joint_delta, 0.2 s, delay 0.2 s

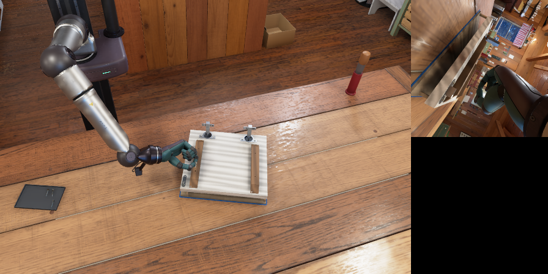R joints 6 74 28 73 -114 -53 -39, 630 322 111, 62 73 -30, -77 64 -5, 0, tips 18 41 106, 19 54 107, 7 44 68, -10 42 61, -22 41 54. Torso joints 700. Base. Camera 1366 108 1087, -64 21 -74, 30 95 1

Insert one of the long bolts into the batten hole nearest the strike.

R499532503480493503488500t500501500i500498499m500500500r500500500l500500500 T502 B500500500
